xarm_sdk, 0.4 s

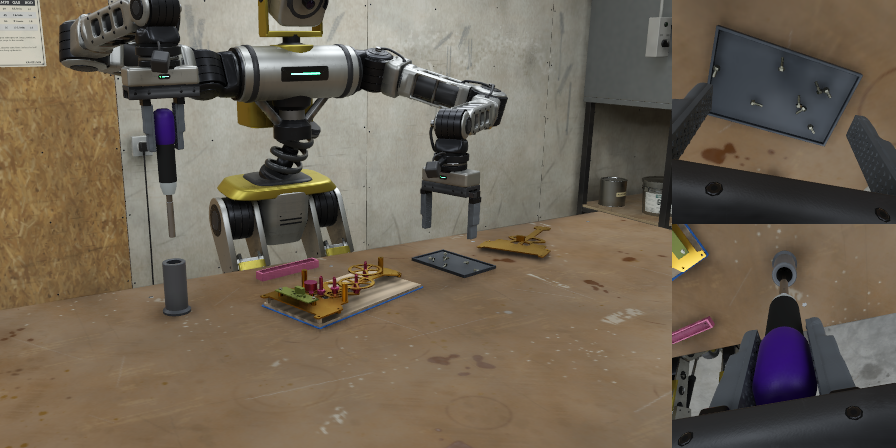R 448 -415 292, -2 1 -100, 0 -100 -1, 34. L 471 144 83, 0 0 -100, -97 -26 0, 104. Base. Camera 1567 -702 450, -85 46 -25, 47 88 -1
right.set_servo_cartesian([447.7, -415.4, 292.5, -179.3, 1.1, -0.1])
right.set_gripper_position(263)
left.set_servo_cartesian([471.1, 144.2, 82.9, 180.0, 0.0, -74.8])
left.set_gripper_position(803)
base.move(0.0, 0.0, 0.0)

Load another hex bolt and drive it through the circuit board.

right.set_servo_cartesian([447.5, -415.2, 293.6, -179.3, 1.1, -0.1])
right.set_gripper_position(0)
left.set_servo_cartesian([471.3, 152.6, 78.3, 180.0, 0.0, -55.0])
left.set_gripper_position(189)
base.move(0.0, 0.1, 0.0)
